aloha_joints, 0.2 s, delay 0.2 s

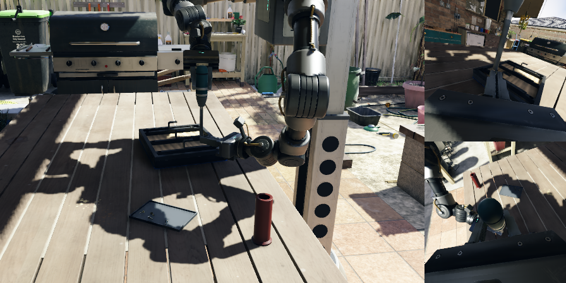R joints 82 -5 -105 105 -27 -23 -87, 354 239 282, 0 77 -64, 100 0 0, 36. L joints 14 51 -105 97 68 16 -138, 343 244 108, 81 -58 -3, -58 -81 0, 2. Torso joints 850. Base. Camera 407 1458 543, -7 -94 -34, -100 7 2
[0.236, 0.893, -1.831, 1.693, 1.194, 0.279, -2.407, 0.02, 1.426, -0.090, -1.828, 1.827, -0.466, -0.397, -1.511, 0.33, 0.850, 0.000, 0.000, 0.000]

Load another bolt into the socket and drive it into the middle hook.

[0.233, 0.890, -1.829, 1.689, 1.204, 0.291, -2.405, 0.04, 1.430, -0.091, -1.825, 1.830, -0.474, -0.396, -1.502, 0.24, 0.850, 0.000, 0.000, 0.000]
